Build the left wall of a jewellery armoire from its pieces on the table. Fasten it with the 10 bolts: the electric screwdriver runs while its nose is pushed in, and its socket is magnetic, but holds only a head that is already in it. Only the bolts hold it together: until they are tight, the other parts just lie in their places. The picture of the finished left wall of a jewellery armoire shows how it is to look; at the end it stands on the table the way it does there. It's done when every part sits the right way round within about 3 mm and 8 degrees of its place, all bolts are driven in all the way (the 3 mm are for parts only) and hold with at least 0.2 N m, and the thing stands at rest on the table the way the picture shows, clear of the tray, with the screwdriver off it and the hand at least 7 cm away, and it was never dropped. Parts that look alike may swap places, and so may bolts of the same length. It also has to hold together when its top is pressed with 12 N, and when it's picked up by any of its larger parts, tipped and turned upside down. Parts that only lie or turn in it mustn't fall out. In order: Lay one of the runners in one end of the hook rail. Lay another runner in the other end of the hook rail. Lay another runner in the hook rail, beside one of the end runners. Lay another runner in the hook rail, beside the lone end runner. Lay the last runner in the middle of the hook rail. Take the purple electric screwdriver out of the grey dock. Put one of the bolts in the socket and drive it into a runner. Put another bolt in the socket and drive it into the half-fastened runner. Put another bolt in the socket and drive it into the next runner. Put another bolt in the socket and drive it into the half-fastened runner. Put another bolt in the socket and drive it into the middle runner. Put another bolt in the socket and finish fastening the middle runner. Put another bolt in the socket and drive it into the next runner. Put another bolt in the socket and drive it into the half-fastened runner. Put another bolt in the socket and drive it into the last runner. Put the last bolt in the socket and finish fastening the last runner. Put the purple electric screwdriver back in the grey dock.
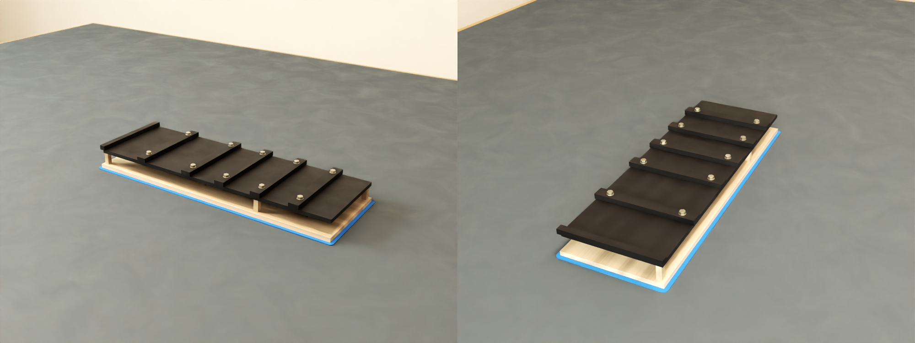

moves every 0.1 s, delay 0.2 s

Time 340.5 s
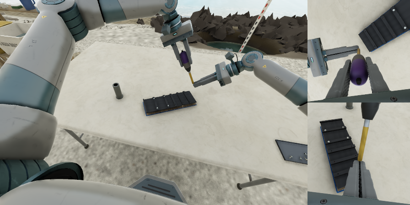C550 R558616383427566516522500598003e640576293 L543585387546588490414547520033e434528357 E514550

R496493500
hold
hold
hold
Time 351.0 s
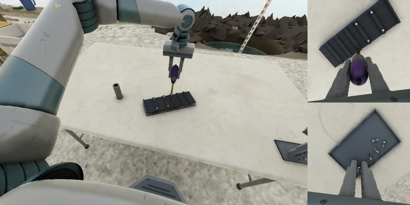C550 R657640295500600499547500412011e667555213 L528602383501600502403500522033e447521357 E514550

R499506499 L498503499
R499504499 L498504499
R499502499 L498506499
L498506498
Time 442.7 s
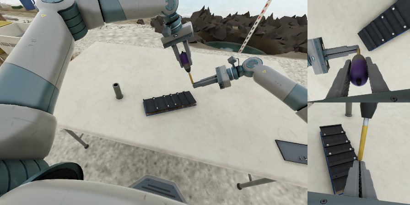C550 R558617384420557518522501598002e640580291 L543586388545589492414546520033e434527357 E514550

R500498499 L499499499
R500497501500500500500
R499498502
R497497501
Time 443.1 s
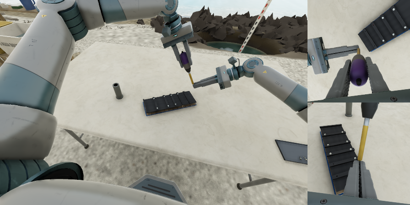C550 R558617383420557518522500598002e641580290 L543586387546588491414547520033e434528357 E514550

R496495499
R496494499
R495493499
R495493500
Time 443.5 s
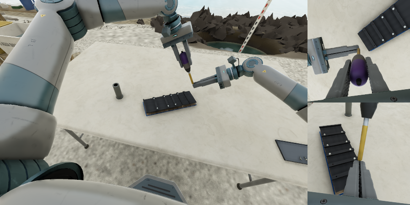C550 R558617384420558518523500597002e641580291 L543586388546589492414546520033e434527357 E514550

R494492500
hold
hold
hold
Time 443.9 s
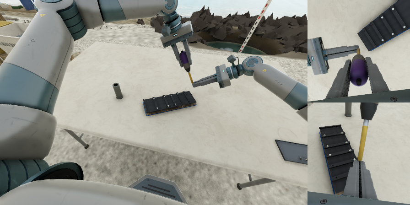C550 R557616384421558518523500597003e641579291 L542585388546589492414546520033e434527357 E514550

hold
R498498498500500501505
R500499498
R501501498
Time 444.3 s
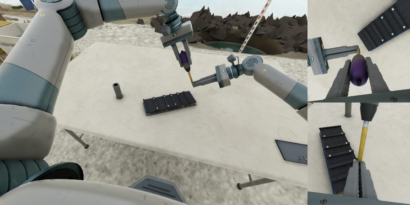C550 R557616384421558518523500597003e641579291 L542585388545589492414546520033e434527357 E514550

R501500498
hold
hold
R499498499
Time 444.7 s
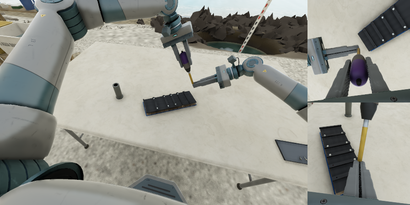C550 R558616384420558518523501597002e641579291 L543586387546589492414546520033e434527357 E514550

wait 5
R499499499501500500514
R499498499501500500509
R499499499
hold
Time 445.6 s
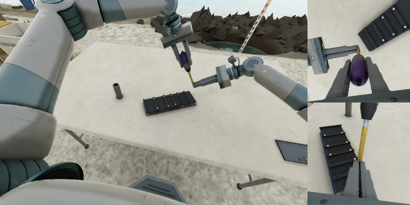C550 R558617384420558518523501597003e641580291 L543586387546588492414547520033e434528357 E514550

L499496499
L496492500
R500499499 L493486500500500500500
R504496498 L491484494501500504500
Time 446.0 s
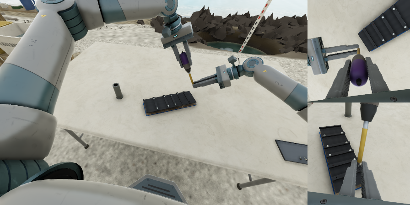C550 R558616384420557519523500597011e641580291 L543586387546588492414547520033e434528357 E514550

R509491496500500500504 L492485487502500509500e512477495
R520486490501499499500 L498494477504500515500
R531484484502497497500 L503504471505500519500
R542489476505495493500 L506512467505500521500
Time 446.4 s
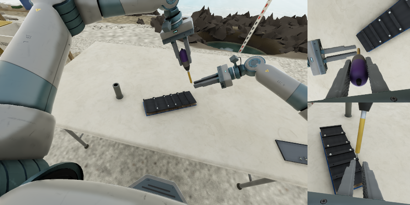C550 R560615383420558519523500597015e642579290 L541582385540591493411541521033e434524356 E514550

R546496469507492489500 L507515468505500522500
R547504462509489486500 L506519469505500521500
R546507457510488484505 L505524471504500518500
R546509455510487484500e522486464 L502528480503500513500e535500496
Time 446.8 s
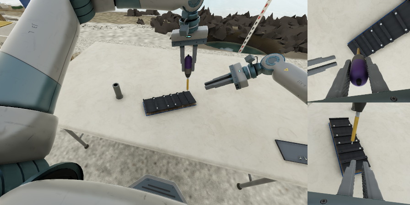C550 R574612375424563517516492598015e648575283 L543586375516599499404516522033e447514354 E514550

R546509454510486484500 L500528489
R545509456509485484500 L499523496501500503500
R544510458508485484505 L499517499
R543510458507485484500 L499509499
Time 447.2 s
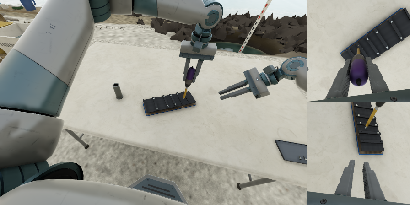C550 R590616360435574515498478597020e656571269 L544596369501600502403500523033e460513352 E514550

R544510457506484484500
R544509457506484484500
R544508457505483484505
R543507458505483484500
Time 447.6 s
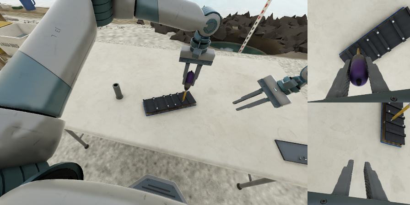C550 R606620345448584512475471593025e662568256 L544600369500600502403500523033e461515353 E514550

R543507459504483485503
R543507459504483485500
R543507458503482485500e505488467
R544507457502482485500
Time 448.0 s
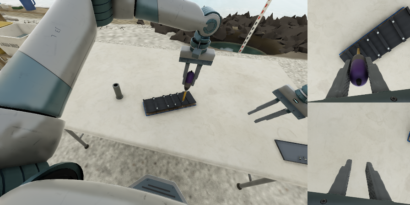C550 R622623331462592509452472583033e665564243 L544600369500600502403500523033e461515353 E514550

R544507457501482485505 L499498499
R545509457500482486500
R546509457500482486503
R546508456499482486500
